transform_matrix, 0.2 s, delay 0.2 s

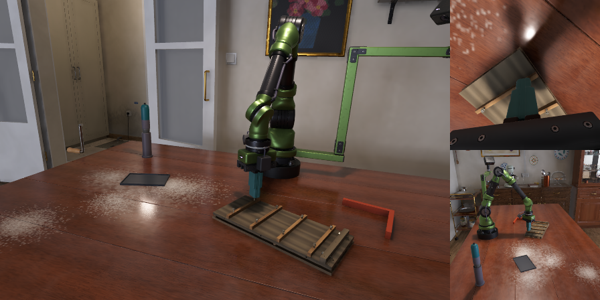R 337 -18 51, 1 0 -100, -69 72 0, 0. Camera 1030 119 371, -91 -30 -27, -32 95 3
matrix: -0.724 -0.690 0.005 0.337 -0.690 0.724 0.004 -0.018 -0.007 -0.001 -1.000 0.051; gripper: 0.000

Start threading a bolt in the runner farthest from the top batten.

matrix: -0.214 -0.977 0.001 0.338 -0.977 0.214 0.005 -0.017 -0.005 0.000 -1.000 0.049
